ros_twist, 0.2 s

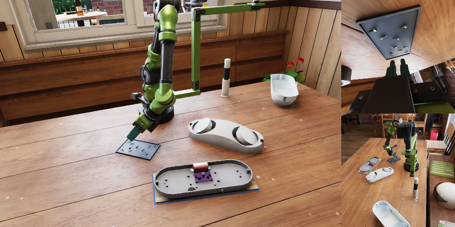R 211 -145 55, -30 -56 -77, 80 -59 12, 15. Camera 967 -203 556, -84 24 -49, 30 95 -5

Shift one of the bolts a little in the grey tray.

twist: {linear: {x: -0.051, y: -0.004, z: -0.055}, angular: {x: 0.04, y: 0.42, z: 0.93}}
gripper: {position: 0.015}
